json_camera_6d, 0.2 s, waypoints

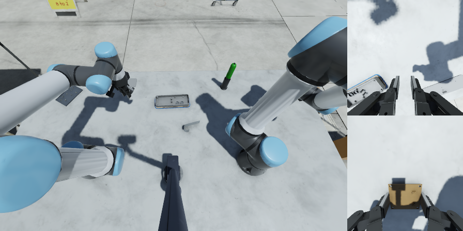R 655 -95 980, 0 46 89, -58 72 -38, 61. L -257 -118 832, 0 46 89, -90 -39 20, 24. Camera 845, 0 -46 -89
{"right": {"position": [0.655, -0.095, 0.980], "rotation": [0.817, 0.511, -0.266, -0.576, 0.725, -0.378], "gripper": 0.061}, "left": {"position": [-0.257, -0.118, 0.832], "rotation": [-0.439, 0.799, -0.411, -0.898, -0.388, 0.205], "gripper": 0.024}}

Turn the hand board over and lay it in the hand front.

{"right": {"position": [0.655, -0.095, 0.979], "rotation": [0.817, 0.511, -0.267, -0.576, 0.724, -0.379], "gripper": 0.051}, "left": {"position": [-0.256, -0.119, 0.833], "rotation": [-0.431, 0.798, -0.420, -0.902, -0.380, 0.205], "gripper": 0.017}}
